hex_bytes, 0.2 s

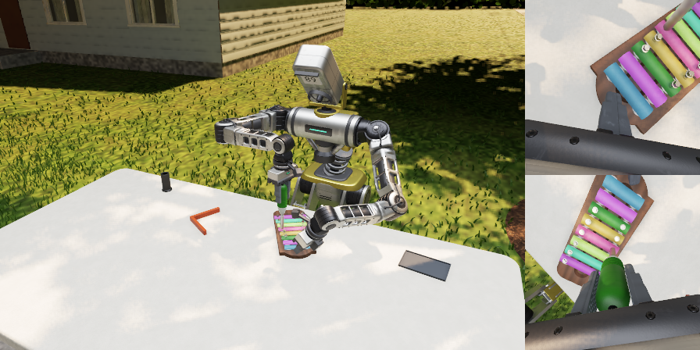R 61 678 1230, 0 100 0, -68 0 -73, 36. L 108 805 1087, -37 85 38, 72 1 69, 0. Base. Camera 835, -1 43 90, 100 2 0

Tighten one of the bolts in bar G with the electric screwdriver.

7FF7FC7DD800800800C34800800800800800800FFF800800800
